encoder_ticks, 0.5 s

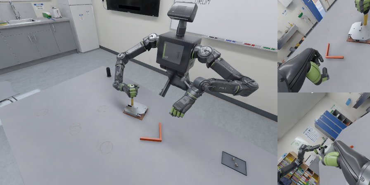R joints 55 37 -81 76 5 55 145, 452 -11 191, -58 81 13, 82 55 17, 0, tips 36 64 103, 20 35 74, 6 34 73, -9 30 68, -20 29 64. L joints 47 68 -46 119 63 -66 26, 460 273 149, -1 0 -100, -94 34 1, 11, tips 18 -29 106, 17 -66 107, 7 -44 74, -10 -40 66, -22 -39 60. Torso joints 383. Base. Camera 993 422 714, -60 -50 -63, -65 76 2
2676,2464,1129,2917,2103,2674,3693,0,36,64,103,20,35,74,6,34,73,-9,30,68,-20,29,64,2581,2823,1523,3402,2764,1295,2343,11,18,-29,106,17,-66,107,7,-44,74,-10,-40,66,-22,-39,60,383,0,0,2048

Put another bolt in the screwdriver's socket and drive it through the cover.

2690,2476,1129,2946,2102,2653,3704,0,34,74,97,20,42,52,4,42,53,-9,42,49,-22,39,48,2554,2861,1530,3414,2734,1309,2406,0,18,-38,103,19,-57,104,7,-44,71,-10,-40,64,-21,-39,57,383,0,0,2048
